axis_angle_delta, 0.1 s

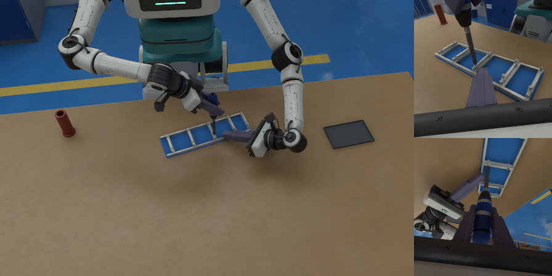R 435 142 915, -22 60 -77, -94 -34 0, 30. L 445 170 786, -44 -80 -40, -87 49 -1, 0. Base. Camera 1350 150 1920, -62 -3 -78, 1 100 -5

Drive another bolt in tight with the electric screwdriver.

right position: 0.0 0.0 -0.5; rotation: -0.49 0.86 0.13 0.1; gripper: 0.0
left position: 0.0 0.1 -0.5; rotation: 0.98 0.07 0.18 0.8; gripper: 0.0
base: 0.0 0.0 0.0
